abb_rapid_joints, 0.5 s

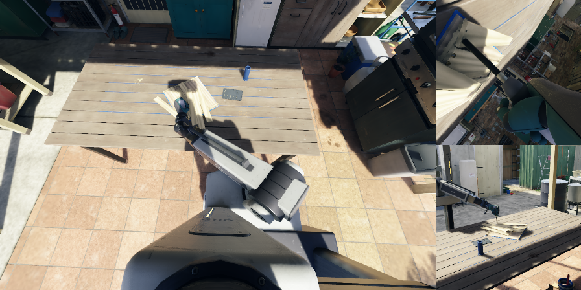R joints -50 65 50 -103 -41 26, 580 375 151, 87 -47 -14, 45 88 -11, 0, tips 36 63 103, 19 31 73, 6 29 74, -8 26 70, -20 27 71. Torso joints 690. Base. Camera 9 175 884, 36 1 -93, 3 -100 0
MoveAbsJ [-50.0,65.1,49.9,-103.3,-41.3,26.2], vmax, fine, tool0;
g_MoveTo 0.0;
Set_thumb [35.6,63.0,103.3];
Set_index [18.8,31.4,73.4];
Set_middle [5.5,28.6,74.1];
Set_ring [-8.2,25.7,69.8];
Set_little [-20.4,27.5,70.8];
Set_torso [690.2];
Set_base [0.0,0.0,0.0];

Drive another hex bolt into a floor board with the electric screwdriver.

MoveAbsJ [-49.9,65.1,49.6,-103.5,-41.1,25.9], vmax, fine, tool0;
Set_thumb [34.3,65.4,102.3];
Set_index [19.5,30.0,68.8];
Set_middle [5.5,28.3,73.7];
Set_ring [-9.1,28.8,53.8];
Set_little [-17.9,27.0,46.2];
Set_base [-0.1,0.0,0.0];
